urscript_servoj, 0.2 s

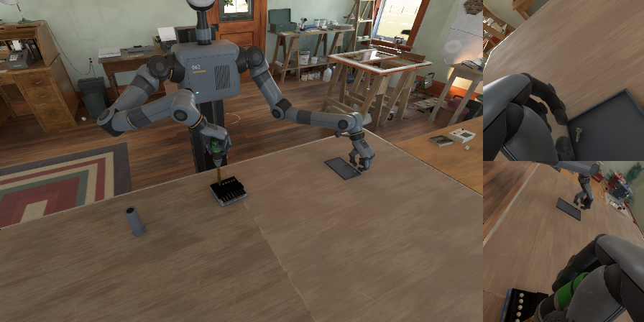R joints 27 55 -27 132 80 -76 -13, 445 -86 204, -4 2 -100, 24 97 1, 25, tips 17 17 124, 24 58 125, 6 61 124, -14 43 56. L joints 19 22 25 75 22 -66 -16, 590 533 24, 0 0 -100, -99 -14 0, 5, tips 17 -31 107, 25 -62 109, 6 -44 75, -13 -41 66. Torso joints 646. Base. Camera 1181 -288 722, -74 30 -60, 38 92 -2
servoj([0.4771, 0.9541, -0.4627, 2.3040, 1.3999, -1.3246, -0.2238]) # right
rq_move(187) # right
set_thumb([0.017, 0.017, 0.124]) # right
set_index([0.024, 0.058, 0.125]) # right
set_middle([0.006, 0.061, 0.124]) # right
set_ring([-0.014, 0.043, 0.056]) # right
servoj([0.3273, 0.3926, 0.4327, 1.3086, 0.3892, -1.1442, -0.2846]) # left
rq_move(242) # left
set_thumb([0.017, -0.031, 0.107]) # left
set_index([0.025, -0.062, 0.109]) # left
set_middle([0.006, -0.044, 0.075]) # left
set_ring([-0.013, -0.041, 0.066]) # left
set_torso([0.646])
set_base([0.000, 0.000, 0.0000])

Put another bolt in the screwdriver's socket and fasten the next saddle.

servoj([0.4791, 0.9534, -0.4642, 2.3049, 1.3980, -1.3253, -0.2213]) # right
rq_move(227) # right
set_thumb([0.018, 0.046, 0.116]) # right
set_index([0.024, 0.047, 0.121]) # right
set_middle([0.006, 0.044, 0.115]) # right
set_ring([-0.013, 0.043, 0.056]) # right
servoj([0.3262, 0.3923, 0.4332, 1.3101, 0.3896, -1.1442, -0.2849]) # left
rq_move(243) # left
set_thumb([0.017, -0.032, 0.108]) # left
set_index([0.025, -0.061, 0.108]) # left
set_ring([-0.013, -0.041, 0.067]) # left
set_base([0.000, 0.000, 0.0003])
